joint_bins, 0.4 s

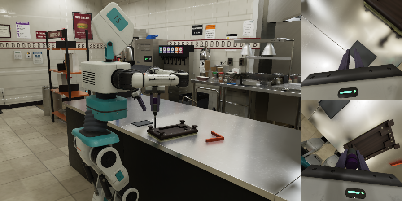R joints 89 27 -86 113 -90 94 41, 378 -67 172, 0 0 -100, 71 -71 0, 33. L joints 78 60 -90 122 -117 64 24, 472 196 111, 38 -20 -90, -66 -74 -12, 17. Torso joints 353. Base. Camera -669 -1424 588, 58 79 -20, 80 -60 0

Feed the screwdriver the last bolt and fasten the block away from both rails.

125 128 125 128 124 125 127 0 128 128 128 128 128 128 128 33 128 128 128 128
